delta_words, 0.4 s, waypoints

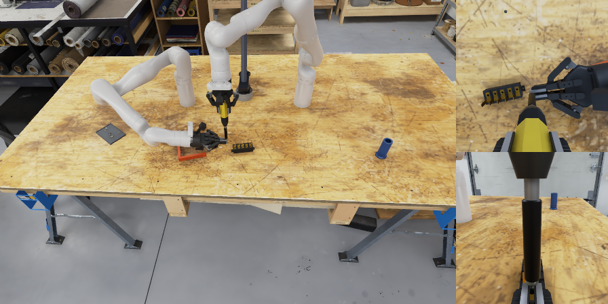R -77 890 914, 97 22 10, 10 0 -100, 4. L -56 706 918, 0 100 0, -99 0 11, 31. Camera 965, -4 73 69, 100 5 0

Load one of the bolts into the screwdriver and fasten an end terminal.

R up 1 tipaway 0 close 4 L right 1 down 1 cw 17 close 10
